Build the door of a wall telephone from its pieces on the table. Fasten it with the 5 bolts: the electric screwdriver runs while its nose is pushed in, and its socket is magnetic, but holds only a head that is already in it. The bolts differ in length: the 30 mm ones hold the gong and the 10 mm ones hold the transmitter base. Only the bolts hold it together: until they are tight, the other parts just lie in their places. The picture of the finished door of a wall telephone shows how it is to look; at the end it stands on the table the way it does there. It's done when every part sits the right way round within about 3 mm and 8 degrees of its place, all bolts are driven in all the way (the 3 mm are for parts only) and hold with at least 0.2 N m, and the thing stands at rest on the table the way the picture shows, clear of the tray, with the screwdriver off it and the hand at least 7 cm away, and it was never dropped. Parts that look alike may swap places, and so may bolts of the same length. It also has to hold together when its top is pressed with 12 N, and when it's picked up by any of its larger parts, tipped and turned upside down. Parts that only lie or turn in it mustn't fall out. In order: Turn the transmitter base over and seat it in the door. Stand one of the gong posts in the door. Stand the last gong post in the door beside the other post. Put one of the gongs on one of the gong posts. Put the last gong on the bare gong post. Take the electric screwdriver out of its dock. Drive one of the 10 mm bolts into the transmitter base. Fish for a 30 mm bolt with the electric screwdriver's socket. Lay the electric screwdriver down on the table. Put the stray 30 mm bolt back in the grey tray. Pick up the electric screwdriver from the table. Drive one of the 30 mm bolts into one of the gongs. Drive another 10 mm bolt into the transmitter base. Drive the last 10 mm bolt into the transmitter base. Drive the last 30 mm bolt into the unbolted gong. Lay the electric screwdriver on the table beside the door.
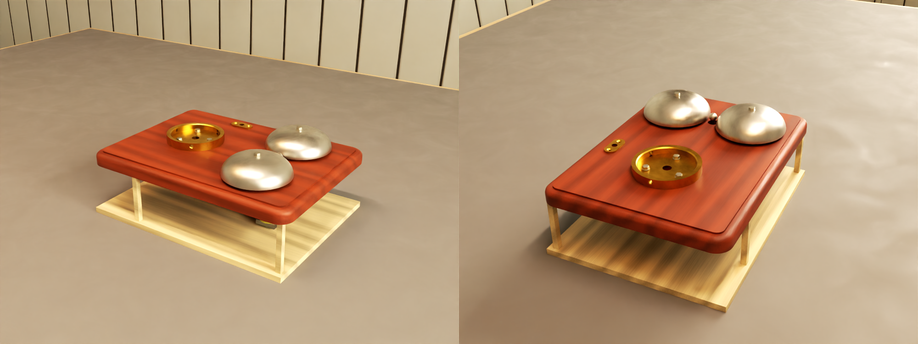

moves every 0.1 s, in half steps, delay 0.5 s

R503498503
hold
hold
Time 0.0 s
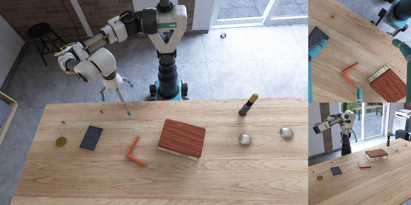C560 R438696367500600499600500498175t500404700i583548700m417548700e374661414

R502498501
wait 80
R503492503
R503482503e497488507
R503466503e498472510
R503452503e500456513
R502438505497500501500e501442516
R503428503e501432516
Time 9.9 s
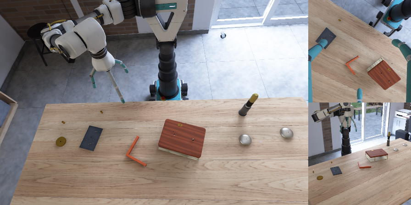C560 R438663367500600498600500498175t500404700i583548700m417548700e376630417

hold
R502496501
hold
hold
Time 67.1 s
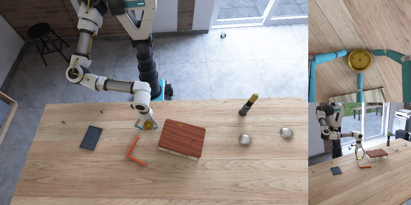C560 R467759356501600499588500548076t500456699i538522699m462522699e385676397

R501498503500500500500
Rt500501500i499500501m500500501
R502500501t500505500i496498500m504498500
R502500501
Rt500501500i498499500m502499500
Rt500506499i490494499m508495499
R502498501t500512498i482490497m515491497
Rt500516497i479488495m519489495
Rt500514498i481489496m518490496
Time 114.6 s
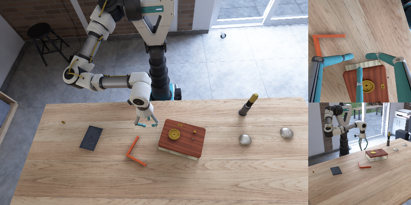C560 R469725345502600499586499551036t500476700i521512699m479512699e389666386

R363508521
R363510521
R363510521
R365512522
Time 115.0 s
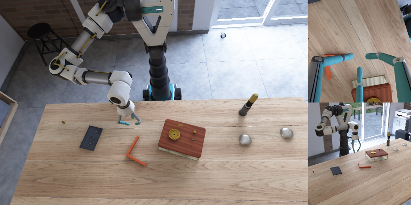C560 R446726349501600499586499551036t500476700i521512699m479512699e371662398

R363514521
R363516521
R363516521
R363518521
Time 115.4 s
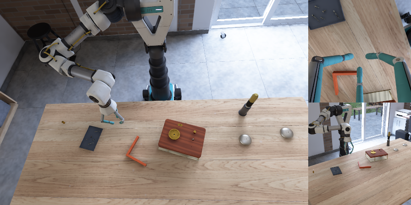C560 R423728352501600499586499551036t500476700i521512699m479512699e357658413

R363520521
R362522523
R364524523
R366528524
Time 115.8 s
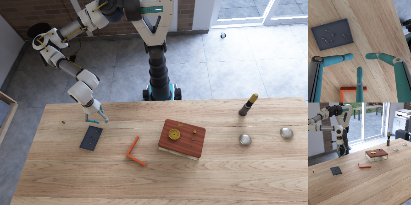C560 R400731355501600499586499551036t500476700i521512699m479512699e347652428

R367530523
R367534523
R366536520
R369536522
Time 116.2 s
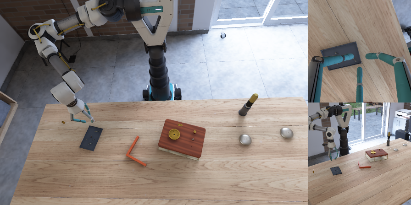C560 R378734359501600499586499551036t500476700i521512699m479512699e342645441

R374536521
R388534519
R402530517
R426522512
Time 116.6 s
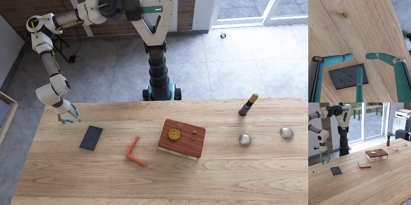C560 R356740362501600499586499551036t500476700i521512699m479512699e339640449

R448516509
R471508506
hold
hold
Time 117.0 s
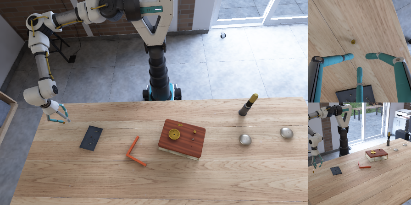C560 R335746365502600500586499551036t500476700i521512699m479512699e339639452

hold
hold
hold
hold
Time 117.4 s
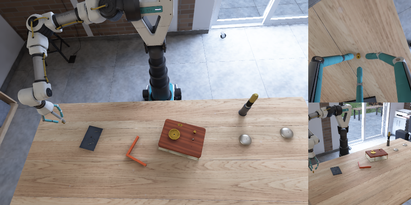C560 R326750367501600499586499551036t500476700i521512699m479512699e339640452

hold
R502500501t500501500
R502508501t500503499i497498499m504498499
R501520498
R501528498t500503499
R502532496i498499500m502499500
R503532499
R502528501t500501500m501499500
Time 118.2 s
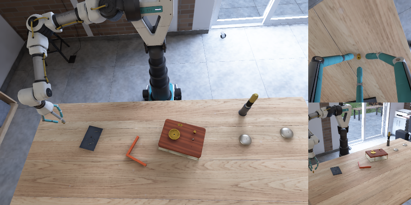C560 R326750367501600499586500551035t500476700i521512699m479512699e339640452

R503522503i499499500m501499500
R504514502t500501500
Rt500501500i499499500
Rt500501500i499500500
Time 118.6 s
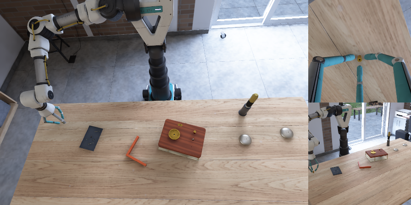C560 R326755366501600499586499551027t500479698i517510698m483510699e339642450

Rt500499501i502501501m498501501
hold
Ri502501501
Rt500501500i499500500m501499500
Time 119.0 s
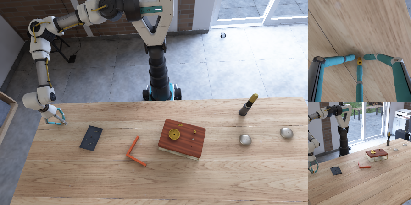C560 R326759366501600499586499551025t500480698i516509698m485509699e340644449

Rt500505500i496498500m504498500
hold
Rt500504500i496498500m503498500
Rt500503499i496498499m504498499
Rt500504499i495497498m505497498
Rm505497498
Ri497498499m503498499
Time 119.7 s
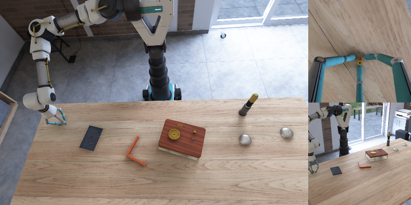C560 R326759366501600499586500551024t500481699i516509699m485509699e340644449

Rt500502500
hold
hold
Rt500502499
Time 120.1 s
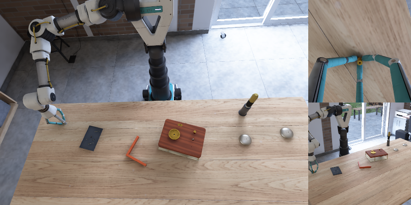C560 R326759366501600499586500551012t500487699i511506698m490506698e340644449

Ri497499499m503499499
hold
hold
hold
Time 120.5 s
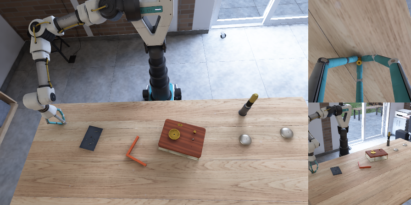C560 R326759366501600499586500551010t500488699i510506698m491505698e340644449

hold
R501496503t500504499i494496499m506496499
R501490503t500505499i493496498m507496498
R503482503
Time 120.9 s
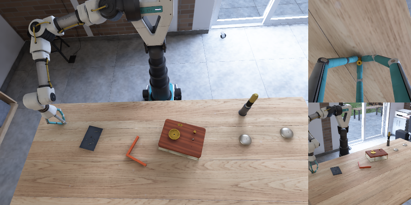C560 R326759366501600499586500551010t500488698i510506698m491506698e340644449

R503472503t500505498i493496497
R504466502
R504468502m507496497
R502474501
hold
R501490503
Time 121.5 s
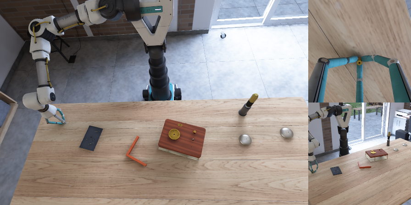C560 R326758366501600499586500551009t500489699i510506699m491505699e340644449

hold
hold
hold
hold
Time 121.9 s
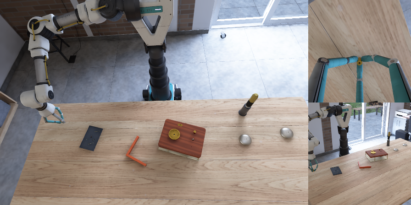C560 R326754366501600499586500551009t500489698i509505698m492505698e339642450

hold
R506496501
R513494500
R524490496
R536486494
R551484490t500504499
R562480489
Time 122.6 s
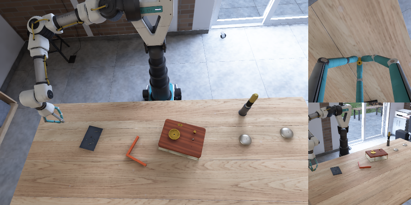C560 R326753366501600499586500551009t500489698i509506698m492505698e339642450

R578478483
R590474482
R603472477e506506478
R614470473i494495497
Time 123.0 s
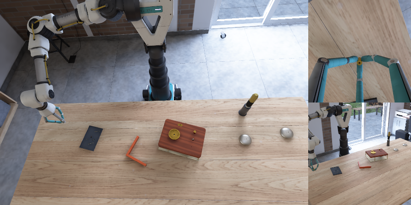C560 R329752365501600499586500551009t500489698i509506698m492505698e339642450

R622470470
R623472471
R623472471i493497498
R624474473
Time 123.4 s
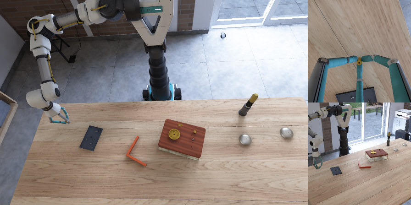C560 R338750363501600499586500551009t500488698i509505698m492505698e339642450

R626476474m506496498
R626478474i493496497e521530444
R626478474
R626480474
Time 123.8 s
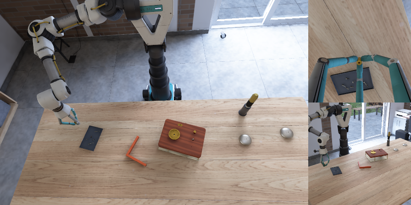C560 R358745358501600499586500551009t500488699i510505698m492505698e341644445

R626480474
R626482474m507496497
R627484472
R627484472
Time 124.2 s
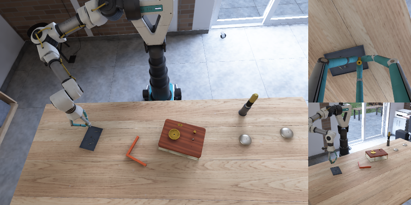C560 R378741353501600499586500551009t500488699i509505698m492505698e344650437

R625484472i494495498e555528422
R624486473
R625486472
R627488472i493496497
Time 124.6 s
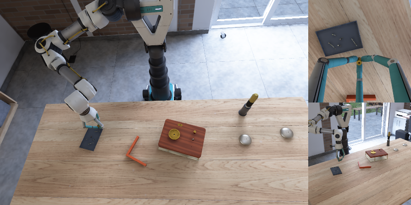C560 R399738348501600499586500551009t500488699i509505698m491505698e349655425

R627488472
R627490472
R627490472
R627490472
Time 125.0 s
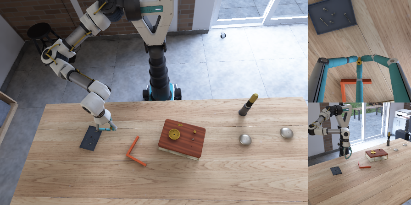C560 R419736343501600499586500551009t500488699i510505698m492504698e358661412

R627492472m506496498
R626494474
R626494474
R626496474
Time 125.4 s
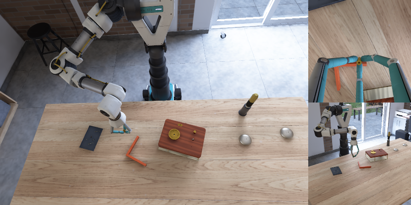C560 R439735338501600499586500551009t500488699i509505698m492504698e371665400

R627496472m507496497
R627496472e609494455
R625498472
R624500473
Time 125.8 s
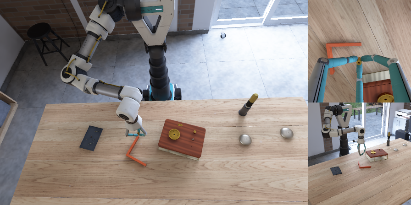C560 R459734333501600499586500551009t500488699i509505698m491504698e387668388

R625502472
R627504472
R624506475
R618506477
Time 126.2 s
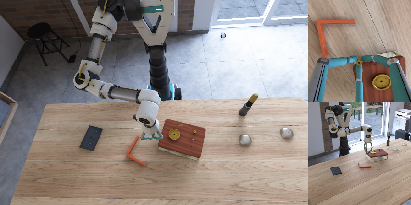C560 R480734328501600500586500551009t500488699i509505698m492504698e404669380

R604506479
R592506481
R576506484
R563504487
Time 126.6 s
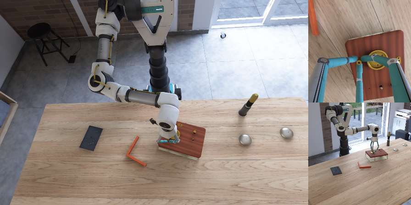C560 R500734322501600500586499551008t500488699i509505698m492504698e424667375

R548502491
R536502494
hold
R511500501
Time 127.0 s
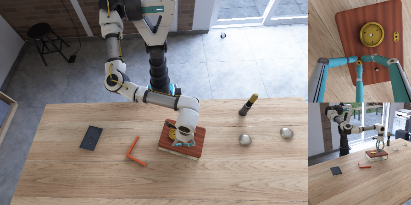C560 R518736318501600500586500551008t500488699i509505698m492504698e443665373

R504498502498500499500
hold
hold
hold
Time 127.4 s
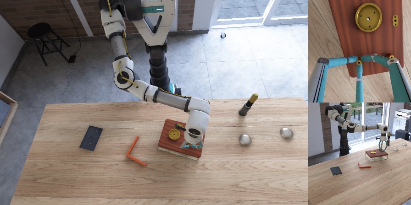C560 R527737316501600499586500551008t500488699i509505698m492504698e454663374

hold
hold
Ri494497498m506496498
R503502503t500504499i495497498m505497498
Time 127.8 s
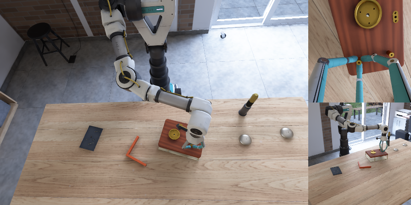C560 R528737316501600499586500551008t500488699i509505698m492504698e455663375

R503504503
R505508504i496497498
R503510503m504497498
R503512503
R503510503t500503499
R503508503i496498499
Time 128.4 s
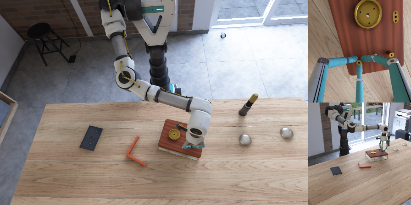C560 R528737316501600499586500551009t500488699i509505698m492504698e455663375

R501506503
R501504503m504498499
R501502503
hold
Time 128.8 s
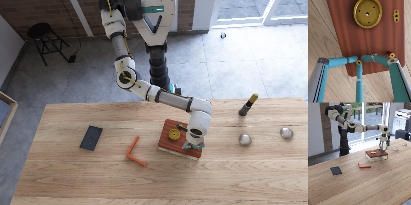C560 R528739316501600499586500551009t500488699i510505698m491504698e456664375

R501500503
Rm504497498
hold
hold
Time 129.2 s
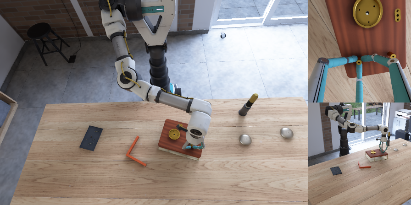C560 R528741316501600499586500551009t500488699i510505698m491504698e456664375

hold
hold
hold
Rt500502499i498498499m502499499
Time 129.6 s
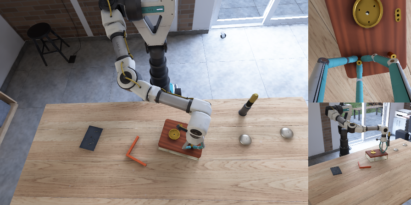C560 R528741316501600499586500551009t500488699i510505698m491505698e456664376

Rt500501500i499500500m501500500
Rt500499500i501500500m499500500
Rt500498500i501501500m499501500
Rt500498500i502501500m498501500
hold
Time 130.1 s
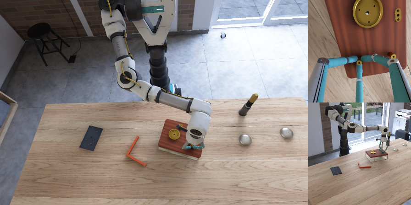C560 R528741316501600499586500551009t500488699i510505698m491504698e456664376

Rt500496500i504502500m497502500
Rt500494500i506504500m495503500
Rt500495501i505503501m495503501
Ri503502501m496503501
hold
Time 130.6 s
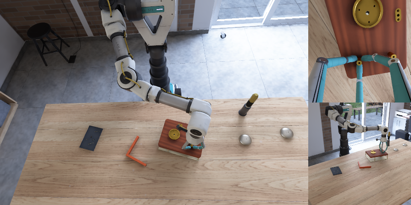C560 R528741316501600499586500551013t500486699i511506698m489506698e456665376

Rt500499500i501501500
Rt500498500i502502500
Ri502502501
Ri501501500m499500500
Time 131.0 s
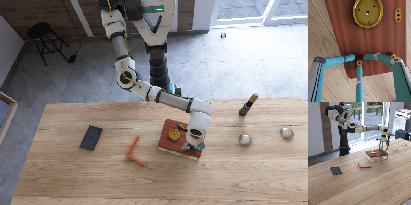C560 R528741316501600499586500551025t500481699i516509699m484509699e456665376

hold
Rt500501500i500500501
hold
Rt500503499i497498499m504498499
Rt500504499i495497499m505497499
Rm505497499
R501496503i497498499m503498499
Rt500502500i498499500m503499500
Rt500502500i498499500m502499500
Rt500502500m502499500
Rt500502500i498499500m502499500
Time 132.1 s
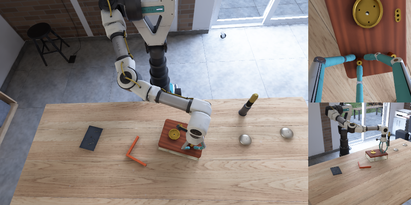C560 R528741316501600499586500551022t500482699i515509699m486508698e456665376

Rt500502500m502499500
Rt500502500i498499500m502499500
Rt500502500
Ri498498499m502498499
Rt500503499i497498499
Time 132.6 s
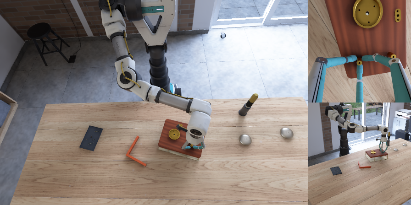C560 R528741316501600499586500551014t500485698i511507698m490506698e456665376

Rm503498499
hold
Rt500502500
hold
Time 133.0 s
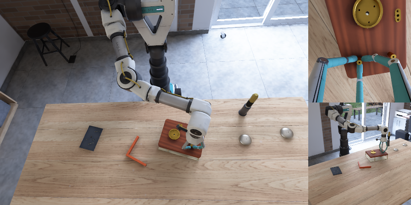C560 R528741316501600499586500551011t500487699i510506699m491505698e456664375

hold
Ri498499500m501499500
Rt500501500i499500500m501500500
Ri501500500m500501500
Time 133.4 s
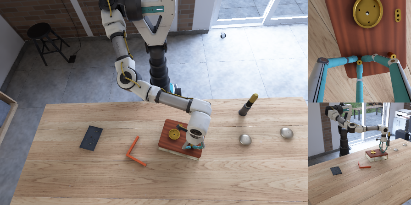C560 R528741316501600499586500551010t500488698i510506698m491505698e456664375

Rt500499500
Rm499500500
hold
Rt500501500i499499500
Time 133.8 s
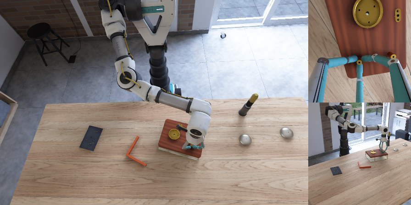C560 R528741316501600499586500551010t500487699i510506699m491505698e456664375

Rt500503499i497498499m502499499
Rt500504499i496498499m503498499
Rt500502499i497499499
Rt500501500i498499500m502499500
